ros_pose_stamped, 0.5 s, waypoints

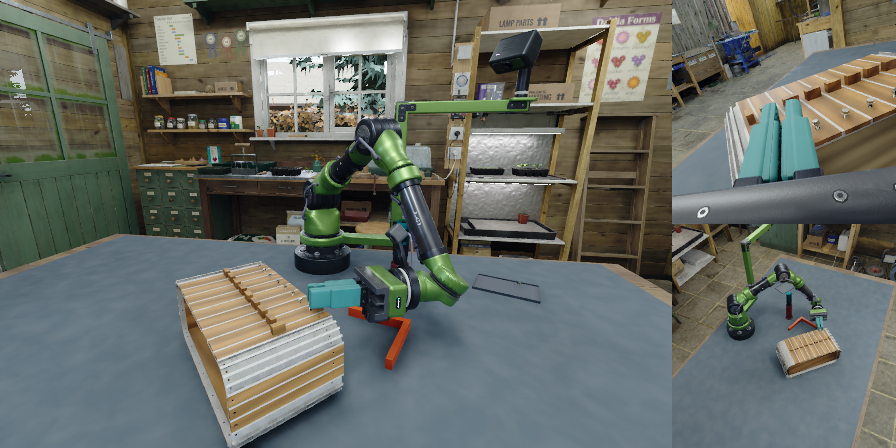R 466 97 147, 44 -90 5, -90 -44 -6, 6. Camera 864 198 366, -95 -17 -26, -18 98 0
pose: {position: {x: 0.4658, y: 0.0971, z: 0.1465}, orientation: {x: 0.574, y: -0.383, z: 0.625, w: 0.364}}
gripper: {position: 0.0061}

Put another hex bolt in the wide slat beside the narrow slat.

pose: {position: {x: 0.4658, y: 0.0971, z: 0.1445}, orientation: {x: 0.574, y: -0.383, z: 0.625, w: 0.364}}
gripper: {position: 0.0000}
